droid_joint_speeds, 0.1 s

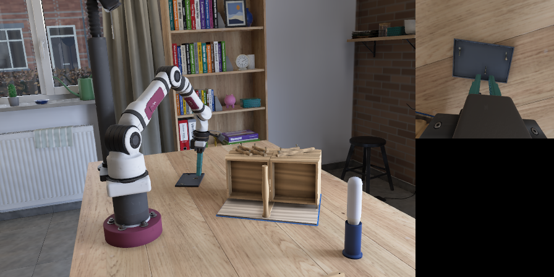R joints -48 54 79 -7 59 -131, 295 374 35, -11 4 -99, 38 93 -1, 18. Camera -18 -1036 523, 24 94 -23, 96 -26 -6

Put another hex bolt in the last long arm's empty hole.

[-0.02, 0.11, -0.04, 0.04, -0.09, 0.03, 0.87]
